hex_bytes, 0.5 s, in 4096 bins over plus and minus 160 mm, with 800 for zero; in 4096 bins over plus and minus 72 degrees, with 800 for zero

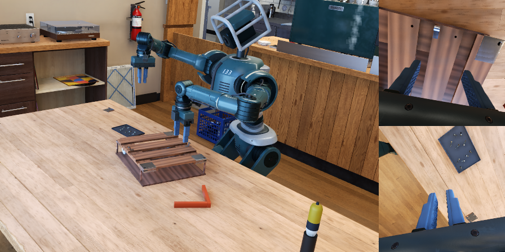R -191 553 2014, -1 100 0, -90 -1 -43, 16. L 19 665 1601, 1 100 0, 48 0 -88, 69. Base. Camera 803, 3 36 93, 100 -8 0

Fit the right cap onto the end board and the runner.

7EB80180F8008008007DA7FB7FC7BF8008008005EB800800800
